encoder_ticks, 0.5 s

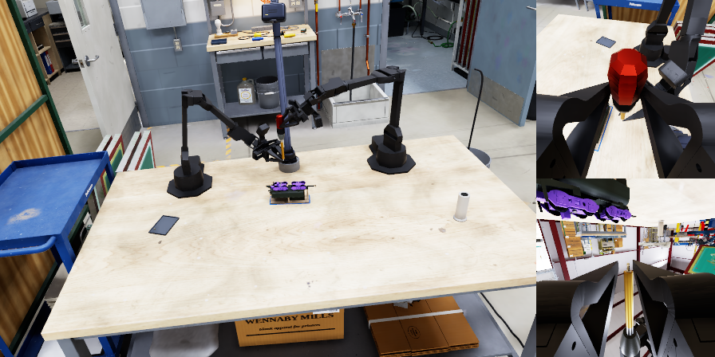R joints 98 10 131 -110 64 -38, 172 -44 149, 76 63 -15, -64 77 -3, 16. L joints 73 -2 94 18 35 157, 174 -31 306, 6 -82 -56, -100 -7 0, 30. Camera 1719 -132 1003, -85 1 -52, 7 99 -9
3166,2166,3534,800,2775,1611,16,2880,2024,3116,2258,2441,3836,30

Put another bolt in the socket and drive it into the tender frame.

3165,2166,3533,802,2772,1610,16,2879,2024,3088,2245,2467,3847,20
